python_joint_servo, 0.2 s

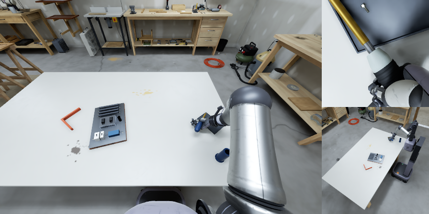R joints 112 14 -20 88 -101 58 -135, 529 -212 810, 55 81 -19, -25 -6 -97, 0, tips 14 56 98, 17 60 104, 4 32 101, -11 48 102. Torso joints 737. Base. Head 0 50. Camera 129 -2 1406, 65 0 -76, 0 -100 0
arm.servo_j([1.963, 0.239, -0.350, 1.539, -1.768, 1.008, -2.363])
arm.gripper.move(0.000)
arm.move_thumb(0.014, 0.056, 0.098)
arm.move_index(0.017, 0.060, 0.104)
arm.move_middle(0.004, 0.032, 0.101)
arm.move_ring(-0.011, 0.048, 0.102)
torso.move(0.737)
base.move(0.000, 0.000, 0.000)
head.move(-0.001, 0.866)

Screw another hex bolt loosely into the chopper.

arm.servo_j([1.950, 0.309, -0.316, 1.532, -1.731, 1.049, -2.417])
arm.move_thumb(0.015, 0.066, 0.092)
arm.move_index(0.017, 0.052, 0.103)
arm.move_middle(0.004, 0.029, 0.100)
